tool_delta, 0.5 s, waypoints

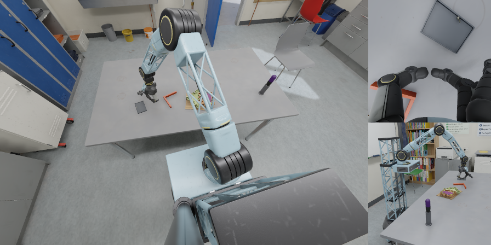R -279 836 681, -12 99 -6, -78 -5 63, 5, tips 0 -15 157, 30 124 157, 0 13 160, -30 124 157. Base. Camera 875, 0 88 48, 100 0 0

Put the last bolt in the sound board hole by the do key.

R591553525489501430501t500500500i500500500m500501500r500500500 B500500500
